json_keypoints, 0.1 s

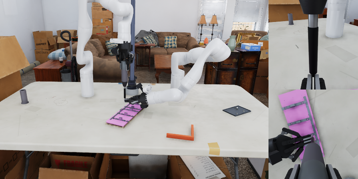R 336 -24 293, -1 0 -100, -62 -78 1, 38. L 347 -3 83, -41 -87 -27, -91 42 0, 2. Camera 1581 91 585, -94 -4 -33, -5 100 0
{"right": {"points": [336.8, -24.1, 413.4, 353.7, -1.8, 293.1, 317.7, -47.2, 293.6]}, "left": {"points": [395.7, 101.7, 114.8, 336.7, 1.6, 82.9, 356.5, -7.7, 82.9]}}

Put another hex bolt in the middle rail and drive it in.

{"right": {"points": [336.7, -24.1, 414.7, 350.7, -5.6, 294.5, 320.8, -43.3, 294.8]}, "left": {"points": [395.7, 101.7, 114.9, 329.9, 4.7, 83.0, 363.3, -10.9, 83.0]}}
